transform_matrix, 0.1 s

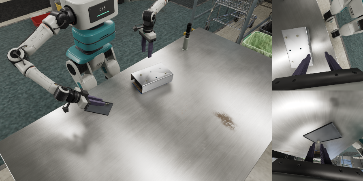R 424 -316 808, 24 72 -65, -95 32 0, 22. L 400 131 913, 1 0 -100, -95 32 -1, 64. Base. Camera 1125 -832 1745, -46 54 -70, 76 65 1
right matrix: -0.210 -0.947 0.242 0.424 -0.618 0.321 0.718 -0.316 -0.757 0.001 -0.653 0.808; gripper: 0.022
left matrix: -0.319 -0.948 0.006 0.400 -0.948 0.319 -0.001 0.131 -0.001 -0.006 -1.000 0.913; gripper: 0.064
base: 0.000 0.000 0.000

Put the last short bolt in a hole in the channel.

right matrix: -0.211 -0.944 0.252 0.425 -0.621 0.329 0.711 -0.311 -0.755 -0.006 -0.656 0.803
